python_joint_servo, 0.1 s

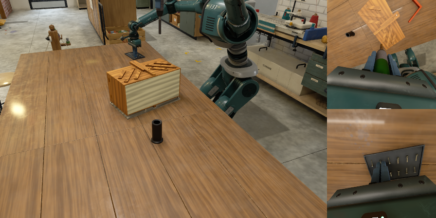R joints 83 52 -106 70 -87 69 -11, 526 -391 775, 0 0 -100, 49 -87 0, 2. L joints 144 46 -110 86 -54 112 21, 410 270 1217, 0 0 -100, -34 -94 0, 31. Torso joints 347. Base. Camera 506 1301 1373, -9 -84 -53, -99 11 0
right.servo_j([1.453, 0.904, -1.851, 1.227, -1.513, 1.196, -0.192])
right.gripper.move(0.002)
left.servo_j([2.510, 0.797, -1.929, 1.507, -0.950, 1.948, 0.363])
left.gripper.move(0.031)
torso.move(0.347)
base.move(0.000, 0.000, 0.000)

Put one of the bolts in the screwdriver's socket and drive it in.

right.servo_j([1.458, 0.908, -1.849, 1.232, -1.513, 1.201, -0.190])
right.gripper.move(0.000)
left.servo_j([2.510, 0.793, -1.927, 1.510, -0.948, 1.947, 0.369])
left.gripper.move(0.001)
